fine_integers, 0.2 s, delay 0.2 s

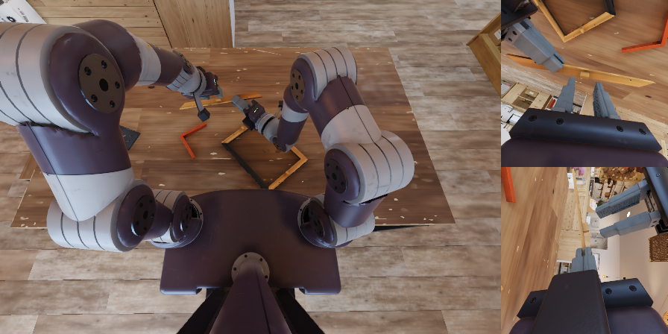R 463 48 246, 71 70 -7, -13 22 97, 4. L 462 122 281, 49 -20 -85, 1 97 -23, 36. Base. Head 0 68. Camera -1 0 788, 37 0 -93, 0 -100 0
46292,4815,24613,5133,18306,15368,408,46189,12203,28053,-703,26116,-3017,3553,0,0,0,-9,11854

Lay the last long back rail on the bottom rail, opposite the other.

46306,4813,24611,5131,18303,15375,0,47365,11546,26106,-776,26015,-2871,3553,-6,-5,0,-4,11856
